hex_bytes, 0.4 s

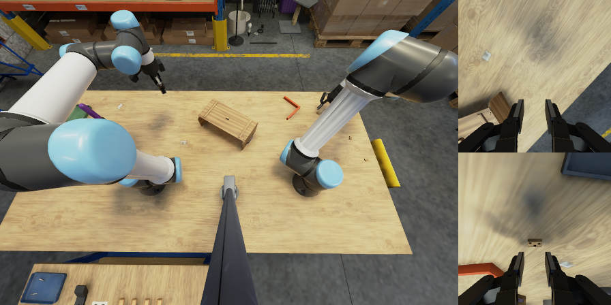R 595 794 625, -41 87 -27, 55 0 -84, 30. L -338 579 585, 1 100 1, -56 0 83, 30. Camera 839, 0 93 38, 100 0 0

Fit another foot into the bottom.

7F77FD872800800800A6C800800800800800800A54
